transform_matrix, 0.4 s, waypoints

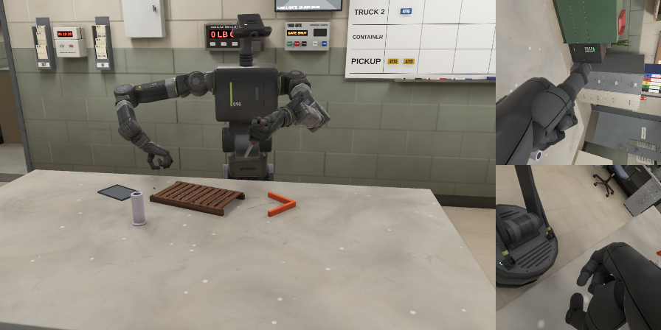R 301 -356 40, -1 5 -100, -29 95 5, 3, tips 18 34 106, 18 60 108, 6 43 74, -10 40 66, -21 39 59. L 760 4 354, 23 -93 28, -81 -2 59, 0, tips 68 -94 80, 22 -38 70, 5 -32 59, -11 -31 59, -28 -41 71. Base. Camera 2005 36 618, -95 -2 -31, -1 100 -1
right matrix: -0.956 -0.292 -0.014 0.301 -0.292 0.955 0.053 -0.356 -0.002 0.055 -0.998 0.040; gripper: 0.003; thumb: 0.018 0.034 0.106; index: 0.018 0.060 0.108; middle: 0.006 0.043 0.074; ring: -0.010 0.040 0.066; little: -0.021 0.039 0.059
left matrix: 0.542 -0.807 0.233 0.760 0.366 -0.022 -0.930 0.004 0.756 0.590 0.284 0.354; gripper: 0.000; thumb: 0.068 -0.094 0.080; index: 0.022 -0.038 0.070; middle: 0.005 -0.032 0.059; ring: -0.011 -0.031 0.059; little: -0.028 -0.041 0.071
base: 0.000 0.000 0.000

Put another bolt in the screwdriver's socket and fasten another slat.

right matrix: -0.956 -0.292 -0.014 0.301 -0.292 0.955 0.055 -0.358 -0.002 0.057 -0.998 0.039
left matrix: 0.545 -0.805 0.233 0.760 0.363 -0.024 -0.931 0.001 0.755 0.593 0.279 0.354; thumb: 0.065 -0.095 0.080; index: 0.023 -0.041 0.064; middle: 0.005 -0.035 0.055; ring: -0.011 -0.033 0.055; little: -0.028 -0.041 0.069
base: 0.003 -0.097 0.220
